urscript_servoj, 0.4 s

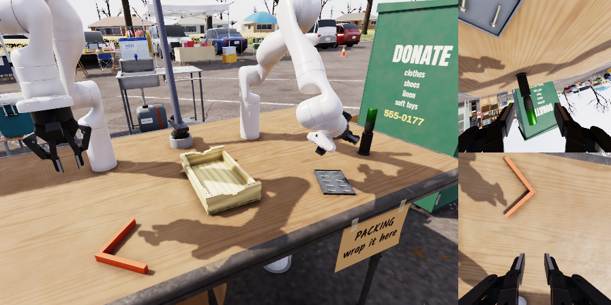R joints 19 16 30 111 -10 55 24, 430 -361 202, 1 -1 -100, 14 -99 1, 31. L joints 7 58 -8 79 47 95 47, 494 457 133, -40 77 -49, -91 -30 28, 61. Camera 1073 -218 460, -83 35 -43, 41 91 -4
servoj([0.3276, 0.2813, 0.5199, 1.9329, -0.1672, 0.9561, 0.4108]) # right
rq_move(161) # right
servoj([0.1204, 1.0107, -0.1400, 1.3817, 0.8288, 1.6528, 0.8242]) # left
rq_move(72) # left

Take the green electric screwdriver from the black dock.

servoj([0.3270, 0.2823, 0.5198, 1.9318, -0.1678, 0.9576, 0.4115]) # right
servoj([0.0740, 1.1239, 0.0128, 1.3165, 0.9239, 1.6801, 0.6404]) # left
rq_move(86) # left
